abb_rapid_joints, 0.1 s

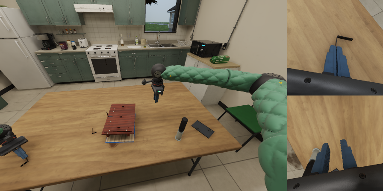R joints 88 50 -88 118 -91 91 -23, 676 -184 1042, 0 0 -100, 100 0 0, 22. L joints 84 77 -119 79 -52 89 -142, 544 689 789, -48 -52 -70, -74 67 0, 0. Torso joints 709. Base. Camera 149 -10 1483, 79 -13 -60, -16 -99 0
T_ROB_R: MoveAbsJ [87.9,50.4,-87.8,118.3,-91.1,90.7,-22.5], vmax, fine, tool0;
T_ROB_R: g_MoveTo 22.4;
T_ROB_L: MoveAbsJ [83.9,76.7,-119.2,78.8,-52.0,89.1,-142.3], vmax, fine, tool0;
T_ROB_L: g_MoveTo 0.2;
Set_torso [709.0];
Set_base [0.0,0.0,0.0];

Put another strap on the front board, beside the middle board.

T_ROB_L: MoveAbsJ [86.5,78.1,-118.4,81.8,-53.9,91.2,-133.8], vmax, fine, tool0;
T_ROB_L: g_MoveTo 0.0;
